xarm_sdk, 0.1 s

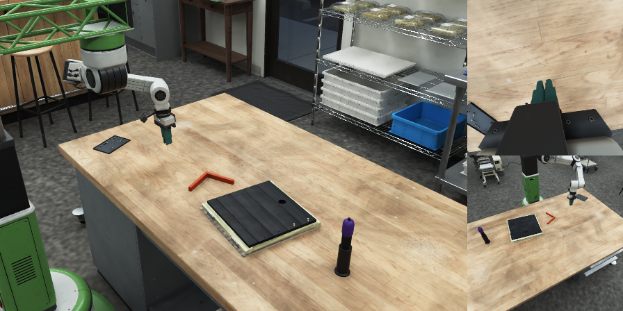R 641 173 87, 6 -4 -100, -1 -100 4, 6. Base. Camera -331 -1471 1077, 55 68 -49, 77 -63 -1
arm.set_servo_cartesian([641.5, 172.8, 86.7, 178.0, -3.4, -0.7])
arm.set_gripper_position(54)
base.move(0.0, 0.0, 0.0)

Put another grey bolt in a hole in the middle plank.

arm.set_servo_cartesian([663.3, 124.5, 88.3, 177.9, 5.1, 3.8])
arm.set_gripper_position(0)
